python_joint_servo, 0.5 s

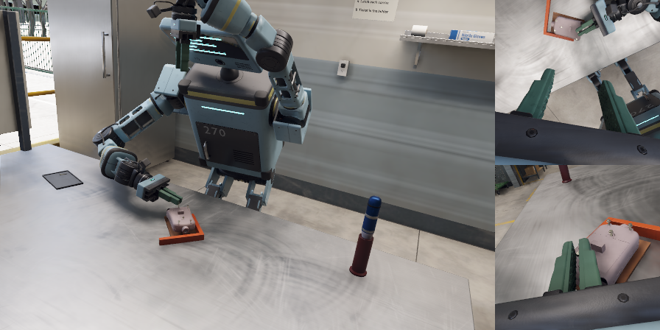R joints 69 42 -61 106 -60 32 -71, 469 -16 68, 10 98 -20, 99 -10 0, 6. L joints 163 -2 -90 48 126 -115 -170, 478 -10 492, 0 0 -100, -76 -66 0, 53. Torso joints 357. Base. Camera 1410 498 603, -90 -28 -35, -33 94 10
right.servo_j([1.197, 0.725, -1.065, 1.842, -1.047, 0.562, -1.238])
right.gripper.move(0.006)
left.servo_j([2.852, -0.039, -1.576, 0.846, 2.192, -2.009, -2.971])
left.gripper.move(0.053)
torso.move(0.357)
base.move(0.000, 0.000, 0.000)

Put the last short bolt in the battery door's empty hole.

right.servo_j([1.177, 0.716, -1.058, 1.823, -1.041, 0.571, -1.266])
right.gripper.move(0.000)
